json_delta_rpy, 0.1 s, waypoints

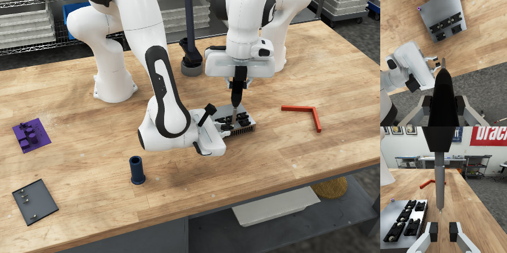R 525 -57 113, 0 99 -13, 100 0 0, 17. L 520 -23 287, 5 -2 -100, 34 94 0, 34. Camera 1307 -427 917, -70 22 -68, 30 95 0

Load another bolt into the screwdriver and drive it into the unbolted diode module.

{"right": {"position": {"x": 3.9, "y": -53.6, "z": 10.0}, "rotation": {"roll": -5.7, "pitch": 0.2, "yaw": 0.0}, "grip": 0.17}, "left": {"position": {"x": -31.6, "y": -0.3, "z": -10.0}, "rotation": {"roll": 0.2, "pitch": 0.6, "yaw": -0.1}, "grip": 0.00}}
